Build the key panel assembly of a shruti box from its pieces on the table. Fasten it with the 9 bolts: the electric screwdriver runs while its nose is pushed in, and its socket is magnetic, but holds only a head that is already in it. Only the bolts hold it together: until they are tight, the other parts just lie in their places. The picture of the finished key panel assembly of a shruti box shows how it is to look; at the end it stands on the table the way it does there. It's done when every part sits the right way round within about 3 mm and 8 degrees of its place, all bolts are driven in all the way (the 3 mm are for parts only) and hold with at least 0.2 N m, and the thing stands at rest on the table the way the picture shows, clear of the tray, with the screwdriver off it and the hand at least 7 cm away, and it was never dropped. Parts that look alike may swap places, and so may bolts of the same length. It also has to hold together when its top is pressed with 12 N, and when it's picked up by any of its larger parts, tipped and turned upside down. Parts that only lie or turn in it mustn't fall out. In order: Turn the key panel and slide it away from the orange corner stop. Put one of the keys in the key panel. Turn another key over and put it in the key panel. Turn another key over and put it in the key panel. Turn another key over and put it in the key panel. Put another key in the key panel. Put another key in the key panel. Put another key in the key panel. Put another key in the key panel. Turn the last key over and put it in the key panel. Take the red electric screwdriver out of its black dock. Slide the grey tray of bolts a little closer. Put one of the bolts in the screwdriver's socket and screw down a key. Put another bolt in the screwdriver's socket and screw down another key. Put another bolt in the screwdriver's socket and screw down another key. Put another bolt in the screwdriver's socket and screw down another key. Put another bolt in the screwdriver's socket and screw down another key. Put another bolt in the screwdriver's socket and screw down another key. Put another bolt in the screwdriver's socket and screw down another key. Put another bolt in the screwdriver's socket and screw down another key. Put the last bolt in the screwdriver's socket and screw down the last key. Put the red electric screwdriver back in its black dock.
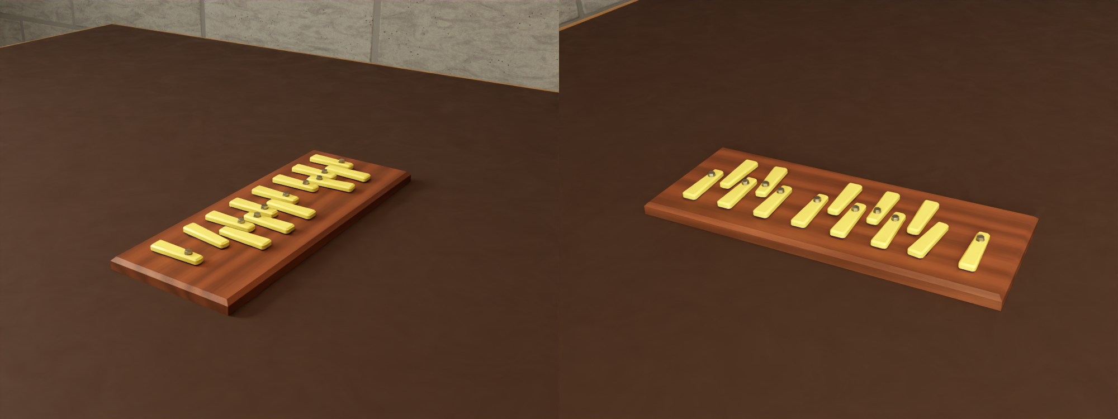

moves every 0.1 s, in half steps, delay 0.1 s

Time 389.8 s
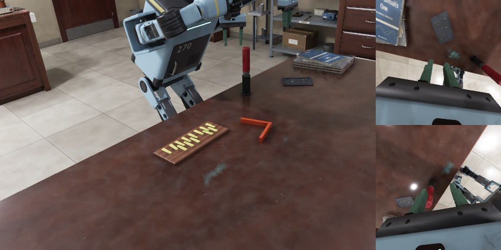C528 R542613637500600500401500511056e478574594 L614611694500600500430500428026e610571768

B500528500
B500526501
B500524501
B500521500
B500519500
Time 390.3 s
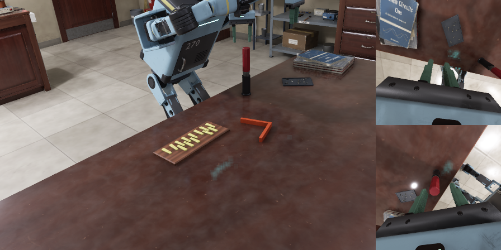C528 R553613648500600500401500511056e490574604 L625611704500600500430500428026e621571779

B500517500
B500515500
B500512500
B500510500
B500507500
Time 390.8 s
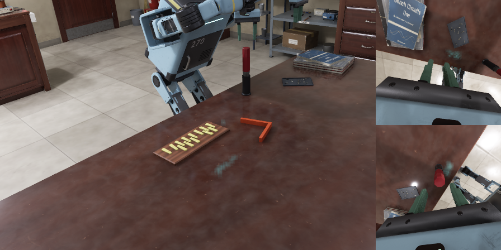C528 R559613653500600500401500511056e496574611 L631611710500600500430500428026e627571785

B500505500
hold
hold
hold
hold
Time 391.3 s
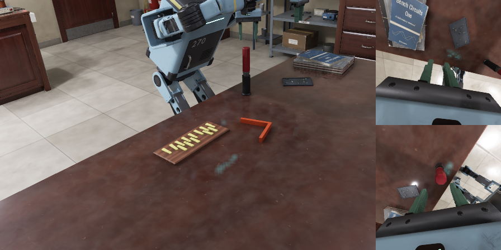C528 R560613654500600500401500511056e498574612 L632611711500600500430500428026e629571786

hold
hold
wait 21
R498506499500504500500
R495512497500508500500
R492524494500512500500
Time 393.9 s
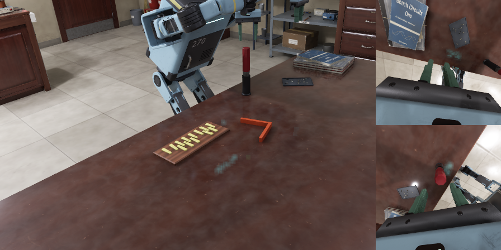C528 R560614654500600500401500513056e497575612 L632611711500600500430500428026e629571786

R489534491500514500500
R491544490500512500500
R493552491500510500500
R497562497500506500500
R500564500
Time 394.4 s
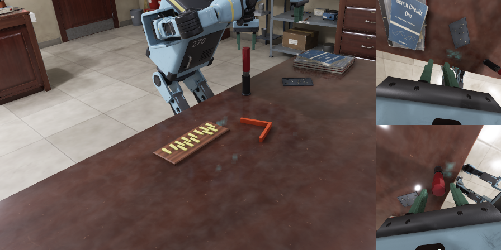C528 R557625652500600500403500524056e495580609 L632611711500600500430500428026e629571786

R500558500
R500552500
R500542500
R500532500e499510498
R500518500
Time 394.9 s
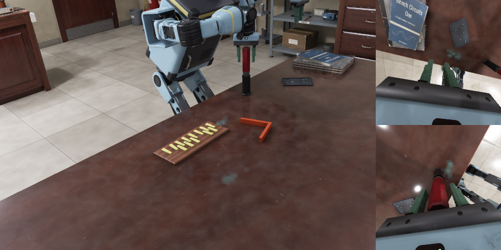C528 R557639652500600500403500524056e495588608 L632611711500600500430500428026e629571786

R500510500
hold
hold
R500498500500500500460
R500500500500500500460
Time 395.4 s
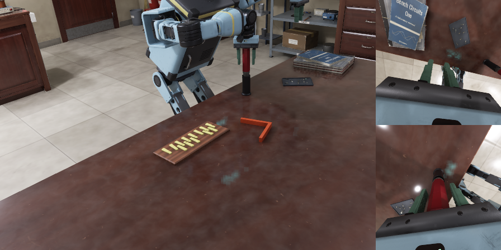C528 R557642652500600500403500524056e495589607 L632611711500600500430500428026e629571786

R500500500500500500460
R500500500500500500464
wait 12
R500496500
R500490500
R500478500
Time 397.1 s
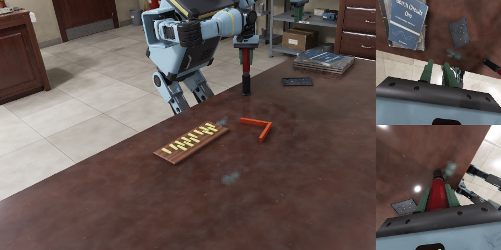C528 R557642652500600500403500524034e495589607 L632611711500600500430500428026e629571786

R501466502
R500448500
R501434498
R500426500
R501422502
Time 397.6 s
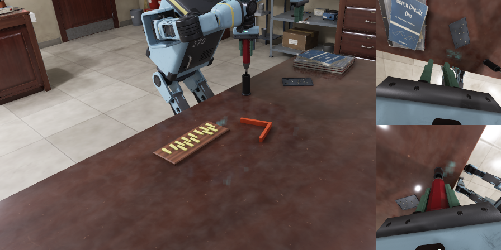C528 R557629652500600500403500524034e494584608 L632611711500600500430500428026e629571786

R501426502
R501436502e501462510
R499454502
R501472502
R500488500
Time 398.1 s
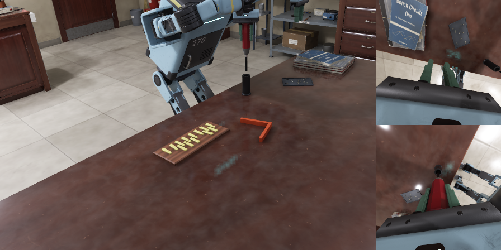C528 R557613652500600500403500524033e495574611 L632611711500600500430500428026e628570786

hold
hold
hold
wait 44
L500500500500500500503
L499508496500498500500
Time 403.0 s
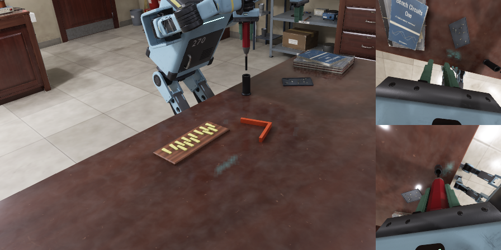C528 R557612652500600500403500524033e495574611 L632611711500600500430500428026e629571786

L499520488500494500511
L496538478500488500500
L495554466500482500514
L494572458500478500500
L495584454500474500514
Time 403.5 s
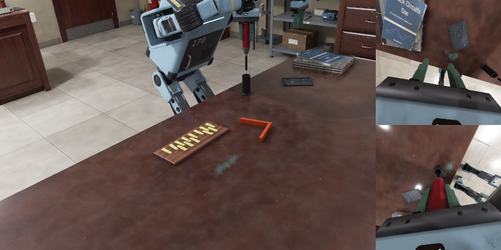C528 R557612652500600500403500524033e495574611 L631618706500600500437500422054e630572782

L494586450500472500500
L491586446498474501514
L491586446498474501500e505522445
L493590446500472500515
L493588446499472498500
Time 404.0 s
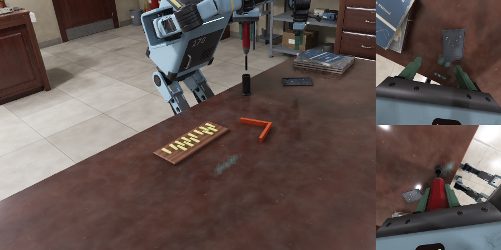C528 R558612652500600500403500524033e495574611 L629642692499600500458500409082e632579768

L492586448498474499511
L492580457498476501500
L494568462500478500504e495526454
L494548473499484498500
L495530483499490498500
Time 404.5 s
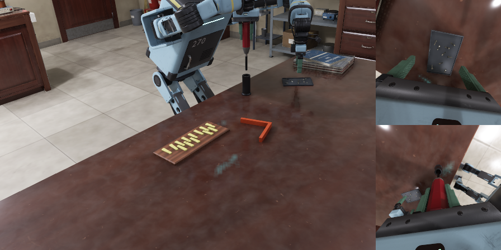C528 R558612652500600500403500524033e495574611 L628664679499600500481500402110e632588753

L500514492
L499504498498500501500
hold
hold
hold
